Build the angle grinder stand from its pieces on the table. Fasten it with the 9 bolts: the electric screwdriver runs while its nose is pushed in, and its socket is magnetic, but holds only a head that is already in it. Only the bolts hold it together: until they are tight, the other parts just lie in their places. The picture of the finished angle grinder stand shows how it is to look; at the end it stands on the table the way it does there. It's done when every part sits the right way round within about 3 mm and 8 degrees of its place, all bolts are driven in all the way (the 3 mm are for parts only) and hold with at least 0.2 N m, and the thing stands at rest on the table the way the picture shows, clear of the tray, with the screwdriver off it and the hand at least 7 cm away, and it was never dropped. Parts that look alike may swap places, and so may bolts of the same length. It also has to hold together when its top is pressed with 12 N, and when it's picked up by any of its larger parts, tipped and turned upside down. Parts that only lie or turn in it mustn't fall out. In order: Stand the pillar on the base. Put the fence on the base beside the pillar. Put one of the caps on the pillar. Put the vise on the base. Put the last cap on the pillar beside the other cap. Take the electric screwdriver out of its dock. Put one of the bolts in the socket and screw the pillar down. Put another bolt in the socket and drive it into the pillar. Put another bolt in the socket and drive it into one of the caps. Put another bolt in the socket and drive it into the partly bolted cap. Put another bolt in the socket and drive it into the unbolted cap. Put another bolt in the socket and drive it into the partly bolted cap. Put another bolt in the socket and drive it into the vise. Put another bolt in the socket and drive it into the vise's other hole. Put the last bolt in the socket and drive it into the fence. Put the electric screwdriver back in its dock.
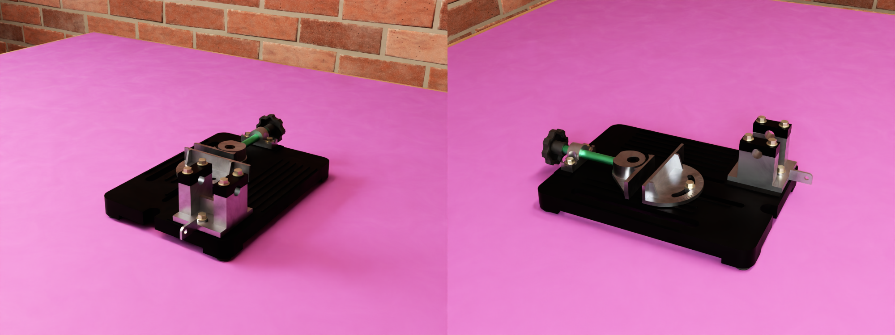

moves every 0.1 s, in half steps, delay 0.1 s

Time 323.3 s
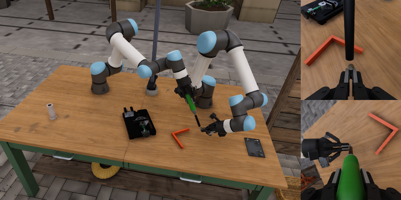C537 R568701517540587471430550551033 L591742501437563546558500581004

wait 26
L497498501
L493496501
L490494503
L495494502
L499494502
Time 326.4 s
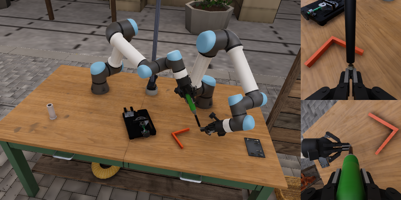C537 R568701517540587471430550551033 L589742501437563546558500581004

L499494502
L497492501
L495490502
L492488503
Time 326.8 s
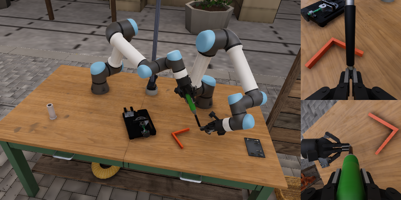C537 R567700517540587471430550551033 L589740502437563545558500581004

L493490506
R503506499496494499500 L494490504
R501508498492486503500
R503504499491480507500
